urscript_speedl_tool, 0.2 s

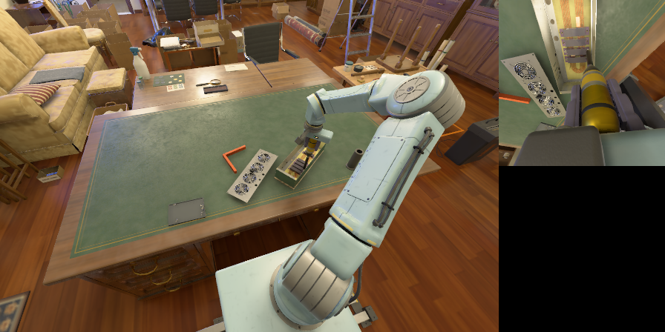R 243 584 611, 0 100 0, 87 0 -49, 32. Base. Camera 1526, 0 76 65, 100 0 0

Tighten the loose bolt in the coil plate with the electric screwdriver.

speedl(in_tool([0.001, 0.004, 0.029, 0.00, 0.00, 0.00]), a=5)
rq_move(255)
set_base([0.000, 0.000, 0.00])
